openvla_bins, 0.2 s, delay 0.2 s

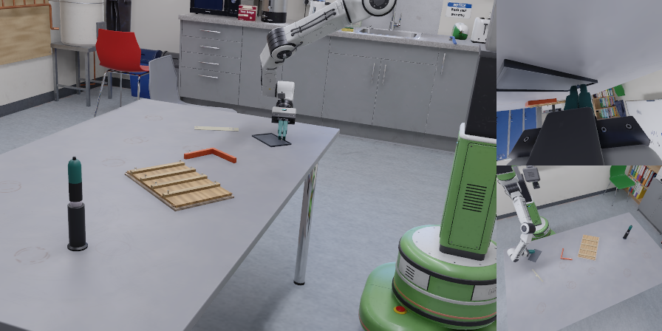R 134 -118 2288, -10 86 -50, 100 9 -5, 6. Base. Camera 682, 7 -94 -34

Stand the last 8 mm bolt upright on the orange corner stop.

121 111 113 138 123 133 11 128 128 128
